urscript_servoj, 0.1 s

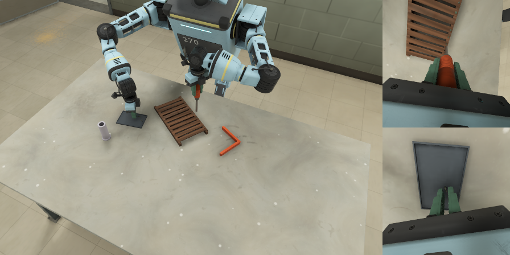R joints 106 35 -107 89 84 -68 -62, 524 -198 26, -1 0 -100, -88 -48 0, 10. L joints 106 35 -77 123 -91 100 -34, 392 119 214, 0 0 -100, -86 51 0, 30. Torso joints 429. Base. Camera 1301 524 1118, -58 -28 -76, -43 90 0
servoj([1.8532, 0.6047, -1.8759, 1.5478, 1.4628, -1.1845, -1.0845]) # right
rq_move(232) # right
servoj([1.8516, 0.6138, -1.3514, 2.1384, -1.5912, 1.7463, -0.5944]) # left
rq_move(187) # left
set_torso([0.429])
set_base([0.000, 0.000, 0.0000])

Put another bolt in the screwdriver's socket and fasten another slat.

servoj([1.8362, 0.5991, -1.8780, 1.5338, 1.4513, -1.1716, -1.0876]) # right
servoj([1.8527, 0.6136, -1.3505, 2.1386, -1.5897, 1.7472, -0.5939]) # left
rq_move(255) # left
